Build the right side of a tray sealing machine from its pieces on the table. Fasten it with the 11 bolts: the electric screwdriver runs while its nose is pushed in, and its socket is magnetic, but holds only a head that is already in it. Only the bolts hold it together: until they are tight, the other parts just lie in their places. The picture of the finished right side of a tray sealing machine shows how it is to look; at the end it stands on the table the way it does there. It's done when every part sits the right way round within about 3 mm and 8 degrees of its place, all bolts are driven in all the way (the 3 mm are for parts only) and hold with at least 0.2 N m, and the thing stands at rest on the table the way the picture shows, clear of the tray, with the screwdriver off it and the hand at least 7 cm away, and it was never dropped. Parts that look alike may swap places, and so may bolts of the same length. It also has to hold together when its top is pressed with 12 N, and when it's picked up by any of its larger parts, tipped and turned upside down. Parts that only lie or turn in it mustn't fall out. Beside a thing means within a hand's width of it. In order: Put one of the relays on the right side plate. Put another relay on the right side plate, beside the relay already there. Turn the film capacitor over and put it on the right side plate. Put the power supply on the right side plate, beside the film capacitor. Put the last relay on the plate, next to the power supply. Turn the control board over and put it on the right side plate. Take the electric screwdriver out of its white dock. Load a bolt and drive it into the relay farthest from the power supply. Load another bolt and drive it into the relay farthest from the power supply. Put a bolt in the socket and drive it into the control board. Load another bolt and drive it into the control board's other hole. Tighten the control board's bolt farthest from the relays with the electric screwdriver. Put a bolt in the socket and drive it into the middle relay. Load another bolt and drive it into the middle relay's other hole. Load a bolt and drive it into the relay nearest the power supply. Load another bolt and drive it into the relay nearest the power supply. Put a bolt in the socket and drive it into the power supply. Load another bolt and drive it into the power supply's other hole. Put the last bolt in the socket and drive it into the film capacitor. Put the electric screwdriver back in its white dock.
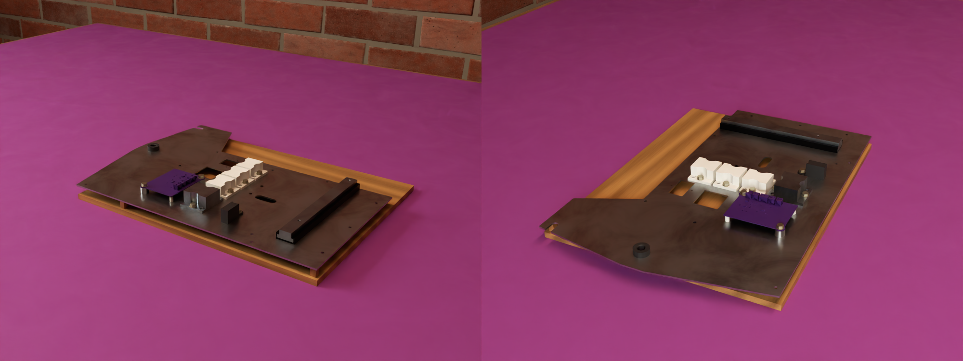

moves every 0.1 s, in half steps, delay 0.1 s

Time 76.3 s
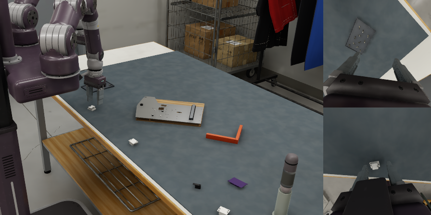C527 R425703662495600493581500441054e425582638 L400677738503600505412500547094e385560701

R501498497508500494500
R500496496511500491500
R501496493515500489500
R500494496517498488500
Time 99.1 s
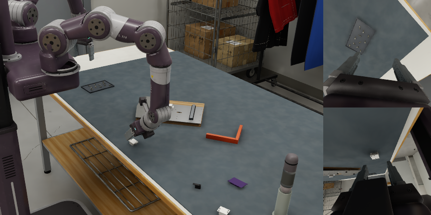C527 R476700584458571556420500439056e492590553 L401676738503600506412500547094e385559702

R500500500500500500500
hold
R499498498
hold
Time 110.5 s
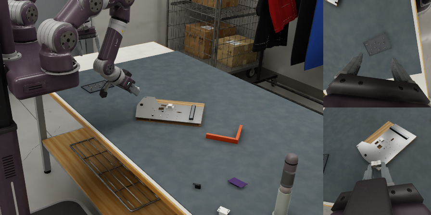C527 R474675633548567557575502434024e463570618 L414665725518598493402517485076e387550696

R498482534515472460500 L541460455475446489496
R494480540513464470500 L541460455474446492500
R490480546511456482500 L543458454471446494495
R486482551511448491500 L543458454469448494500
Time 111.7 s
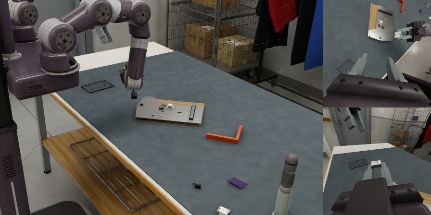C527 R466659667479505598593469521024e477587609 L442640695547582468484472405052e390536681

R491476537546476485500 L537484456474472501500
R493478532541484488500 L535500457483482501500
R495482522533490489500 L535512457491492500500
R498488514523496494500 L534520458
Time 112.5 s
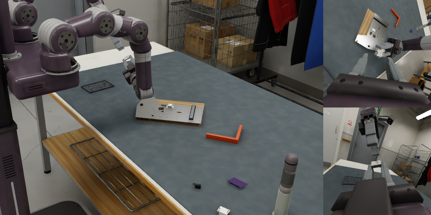C527 R463654675464472589585452520024e475603614 L457644679551578464498459409052e399539676

L514508483
L506502493
L501500497
hold
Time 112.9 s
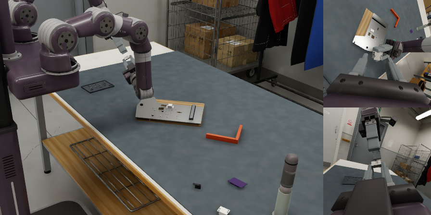C527 R463654675464473589585452520024e475602614 L460646676551578464498459409052e402541675

hold
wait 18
L498502496500498500493
L500512491
L503520488498500501493
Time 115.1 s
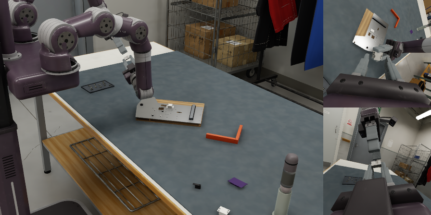C527 R463654675464473589585452520024e475602614 L460648676552578464499459409045e403542675

L506518489
L507516490500498500493
L507512492
L506508493500500500497
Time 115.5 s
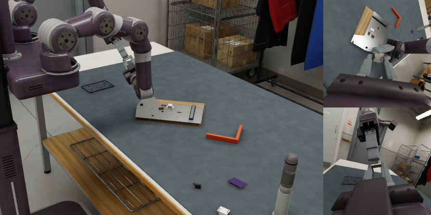C527 R464654675464473589585452520024e475602614 L461651674551578464499458409031e405545675

L503504497
hold
hold
L497498499502500499493
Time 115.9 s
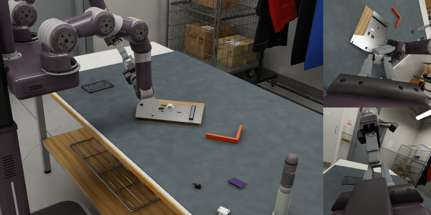C527 R464654675464473589585452520024e475602614 L462652673551578464499458409028e406546675

hold
L499498498500500500493
L499498498
hold
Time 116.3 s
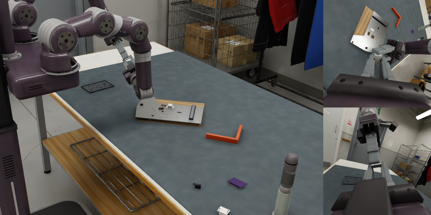C527 R464654675464473589585452520024e475602614 L462652673551578464499459409019e406546675

hold
L497498499500500500493
L497498499500500500504
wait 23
R499498498500500500515
R499498498500500500511
R498500496
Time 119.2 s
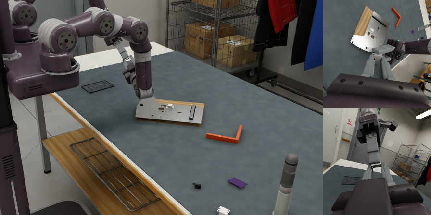C527 R464654675464473589585452520039e475602614 L462652673551578464499459409019e406546675

R503504483
R512506468
R519508456
R521508451499500498500
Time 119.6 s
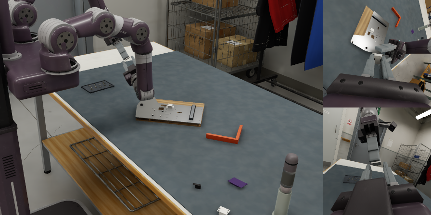C527 R465655672464473589585452520035e476603612 L462652674551578464499459409019e406546675

R522510452491502495500
R524514456481506491500
R524516465470510487500 L493490503
R524516471461514483500 L487484506
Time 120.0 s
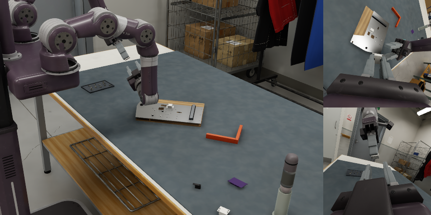C527 R471658661467484593584450522035e483598601 L462652673551578464499459409019e406545675

R523516474456516481500
R525516473456518481500 L499502498
R525516473458518480500 L506508495
R527518472458520480500 L508510494
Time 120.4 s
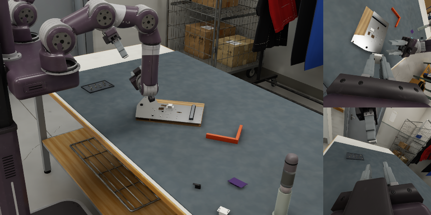C527 R476662656477514596580447526035e484585597 L461651674551578464499459409019e405545675

R526516470458522480500
R526514470459524477500 L499502498
R526514470461524476500e477444513
R528514470463526477500 L497498499e499502498
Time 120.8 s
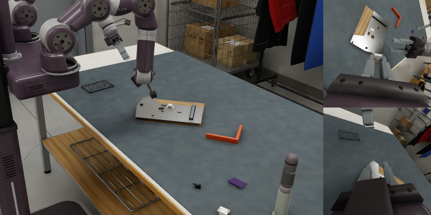C527 R483666649501548588576442531035e479568596 L462653673551578464499459409019e407546675

R530512469462526475500
R529510467464528475500
R529508467466530474500e468474535
R531510466466530474500
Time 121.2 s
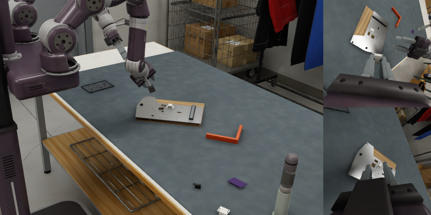C527 R489668643524564573572438532035e474562599 L462652673551578464499459409019e406546675

R530510464465528476500
R526512461466526483500
R522512461467520504500
R516512462468516526500
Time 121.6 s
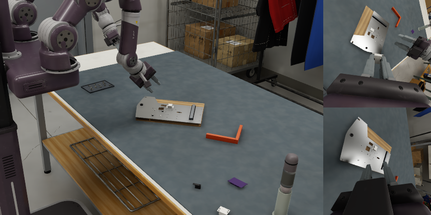C527 R496671635547574548568435534035e467559606 L462653674551578464499459409019e407546675

R512512464468512537500
R511510466469512538500
R511508466469512538500
R511506466470512540500
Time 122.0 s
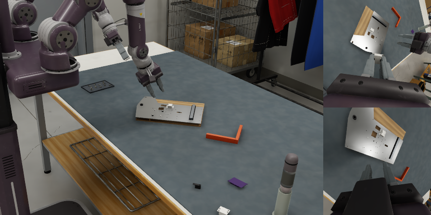C527 R499675626528593522585465539035e469554602 L462652673551578464499459409019e407546675

R510504469473510537500
R508504474479508532500
R508502479486508522500
R508502483492508512500
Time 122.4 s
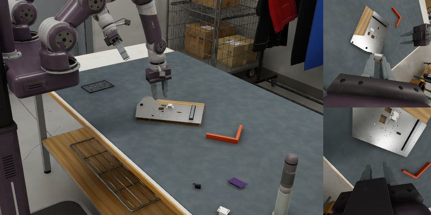C527 R501676620506600504593493537035e473556601 L462652673551578464499459409019e407546675

R504500489
hold
hold
hold
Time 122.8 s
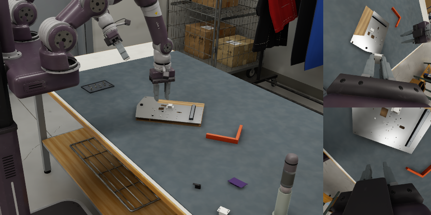C527 R503676618501600500594499534035e475557600 L462652673551578464499459409019e407546675

hold
B500499500
B500493500
B500482500
R502500495500500500500 B501469500
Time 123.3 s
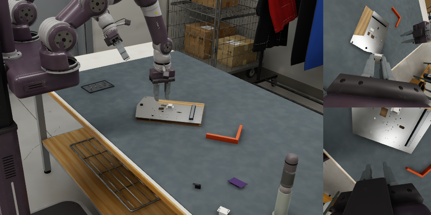C527 R503676618501600500594499534035e475557599 L463653673551578464499458409019e407546674

B501457500
B501448501
B502442501
B502439500
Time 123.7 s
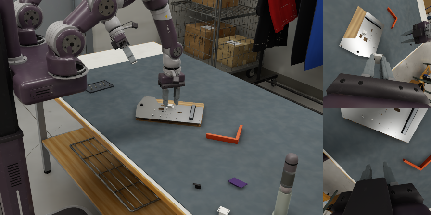C527 R516677601501600500594499534035e490557580 L476652656551578464499459409019e422546655

B501439500
B501441500
B501447500
B501455500
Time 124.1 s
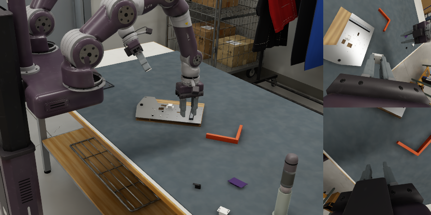C527 R530676582501600500594499534035e502557565 L490652637551578464499459409019e434546639

B501466501
B501478501
hold
hold
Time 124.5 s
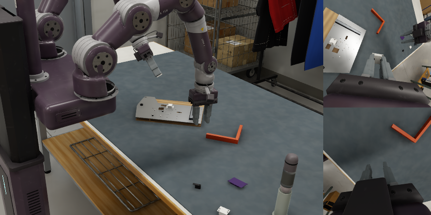C527 R540677570500600501594499534035e511557553 L499652625551578465499459409019e443546627

hold
hold
hold
hold
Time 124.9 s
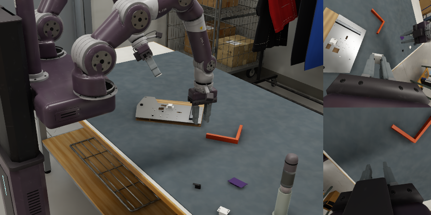C527 R539676570501600500594499534035e512557552 L499652626552578464499458409019e443546627

hold
hold
hold
hold
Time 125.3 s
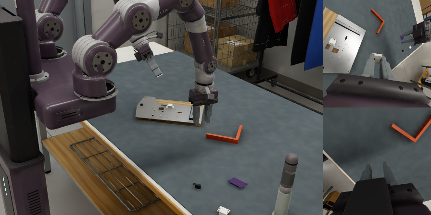C527 R540676570501600500594499534035e512557552 L499652625551578464499459409019e443546627

hold
hold
hold
hold
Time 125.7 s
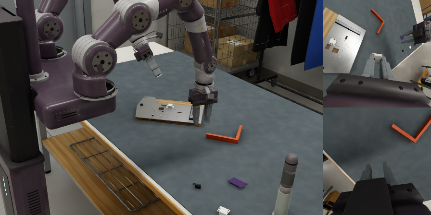C527 R540676570501600500594499534035e512557552 L499652625551578464499459409019e443546627

L497500499502502499500
L499502503507508497500
L500504504513518494500
L501510506521528493500
L504514509528536489500
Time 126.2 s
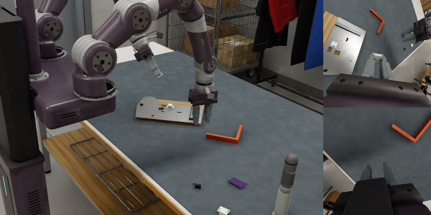C527 R540676570501600500594499534035e512557552 L499654626550579465489465407019e444547627

L505514511532544488500
L503514512532548488500
L503514512532548488500
L505516511532548488500
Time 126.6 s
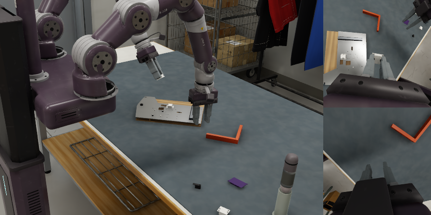C527 R540676570501600500594499534035e512557552 L500657628547582467460487410019e445549627

L504516509532550488500
L504516509530550488500
L503516512530550488500
L501516513531550490500
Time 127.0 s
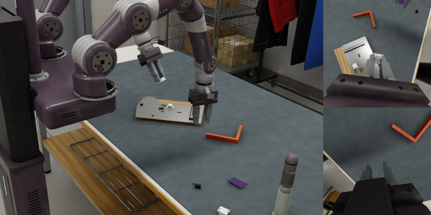C527 R540676570501600500594499534035e512557552 L502661631542585470428511431019e447552627

L501516511529550491500
L502514510527552492500
L503514512526552490500
L503516512526552490500
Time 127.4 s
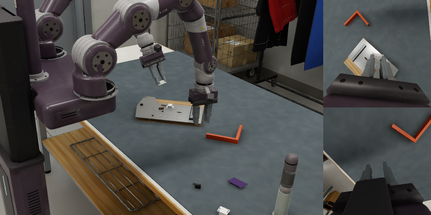C527 R540676570501600500594499534035e512557552 L503665634537589473408530474019e449556628

L503516512527552492500
L505516511525554493500
L505516511523554494500
L503516512523554494500
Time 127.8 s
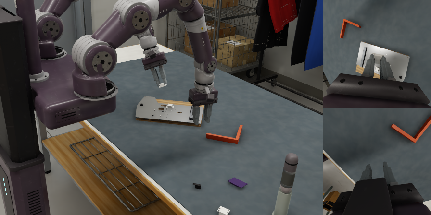C527 R540676570501600500594499534035e512557552 L504669636533591476408537513019e451559628

L503516512523554494500
L503516512523554494500
L503516512522554494500
L503516512522554494500
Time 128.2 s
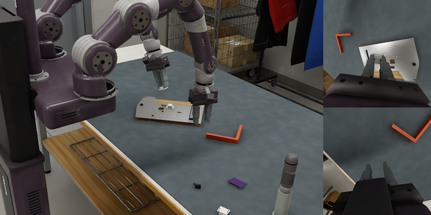C527 R540676570501600500594499534035e512557552 L505673639528594479424535556019e453563628

L503516512520556495500
L503516512521556497500
L503516512521556497500
L503516512518556496500
